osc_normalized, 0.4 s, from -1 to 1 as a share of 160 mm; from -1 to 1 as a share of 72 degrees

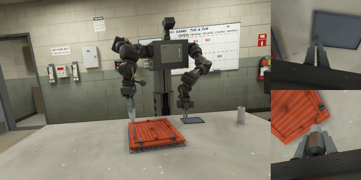R 598 -493 223, 1 1 -100, 89 -46 0, 34. L 455 -81 52, 0 0 -100, 35 94 0, 7. Base. Camera 1255 -586 428, -97 18 -16, 20 98 -9

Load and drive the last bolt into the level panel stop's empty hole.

[0.004, 0.004, 0.025, 0.000, 0.000, 0.000, 0.56, 0.000, 0.000, 0.000, 0.000, 0.000, 0.000, 0.84, 0.000, 0.000, 0.000]
